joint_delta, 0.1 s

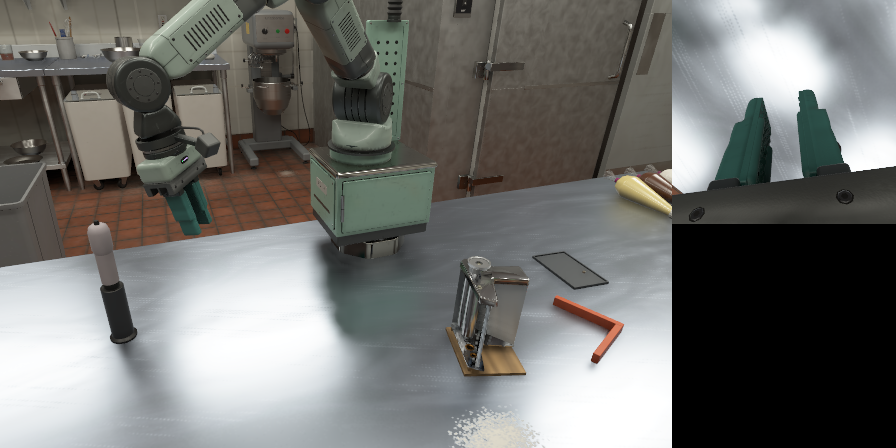R joints 43 41 -25 88 25 67 50, 283 -442 256, 2 23 -97, 80 -59 -12, 24. Camera 975 -466 579, -84 32 -44, 35 94 1

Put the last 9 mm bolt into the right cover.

R472486522526479500458500
